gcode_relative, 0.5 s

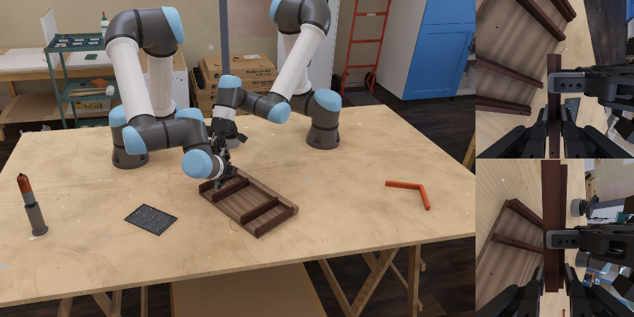R 419 -84 905, -71 41 -57, -50 29 82, 28. L 373 -116 907, 49 -29 -82, 71 -41 57, 15. Camera 1469 -268 1615, -83 18 -53, 20 98 1

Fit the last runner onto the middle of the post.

T1 G91 G1 X0.0 Y0.0 Z0.0 A0.0 B0.0 C0.0 S42.5
T2 G91 G1 X0.0 Y0.0 Z0.0 A0.0 B0.0 C0.0 S0.0
